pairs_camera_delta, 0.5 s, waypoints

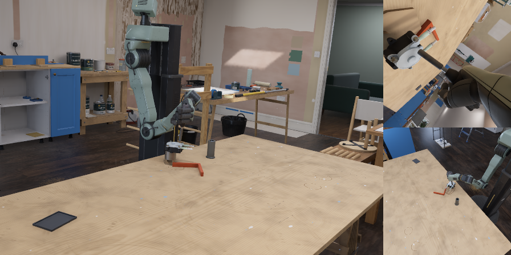R -98 -45 1924, -77 16 -62, 62 41 -67, 0, tips 44 75 124, 27 47 79, 7 46 79, -13 43 72. Base. Camera 615, 7 -97 -22

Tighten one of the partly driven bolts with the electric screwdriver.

position x=+23 y=+4 z=+13 rotation rx=+3.1 ry=-0.1 rz=+1.9 thumb thumb_x=-1 thumb_y=+2 thumb_z=-2 index index_x=+0 index_y=+10 index_z=-9 middle middle_x=-1 middle_y=+9 middle_z=-6 ring ring_x=-1 ring_y=+8 ring_z=-7 | base forward=+0 left=+0 turn_left=+0.0
